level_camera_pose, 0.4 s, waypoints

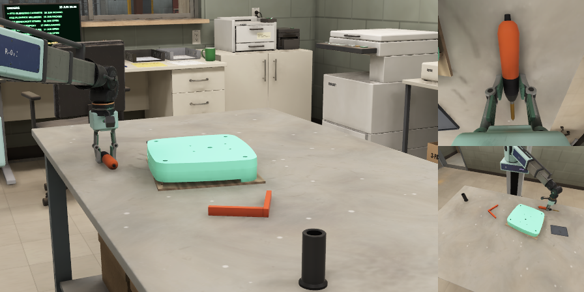R -332 454 1778, 0 100 0, -92 0 -40, 30. Base. Camera 473, 0 23 97, 100 1 0
R417614694500600500408500460030 B500500500

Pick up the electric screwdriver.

R417609695500600499408500460020
